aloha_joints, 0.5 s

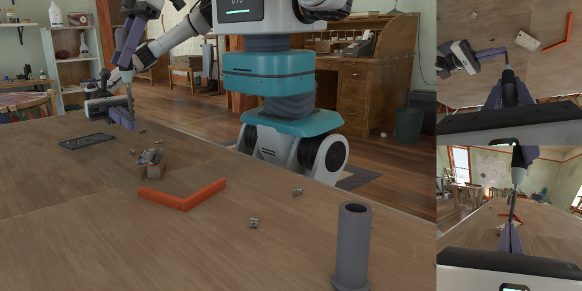R joints 51 44 -74 80 -25 54 -103, 479 -41 101, 0 99 -17, 100 0 0, 2. L joints 102 9 -84 100 73 -96 89, 492 -29 260, 50 0 -86, 0 100 0, 34. Torso joints 318. Base. Camera 829 835 323, -55 -78 -30, -81 59 -5
[1.783, 0.158, -1.467, 1.737, 1.273, -1.668, 1.552, 0.27, 0.888, 0.776, -1.291, 1.396, -0.442, 0.937, -1.805, 0.01, 0.318, 0.000, 0.000, 0.000]

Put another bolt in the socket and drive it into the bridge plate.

[1.786, 0.153, -1.463, 1.724, 1.280, -1.669, 1.542, 0.00, 0.885, 0.776, -1.286, 1.395, -0.435, 0.941, -1.810, 0.00, 0.318, 0.000, 0.000, 0.000]
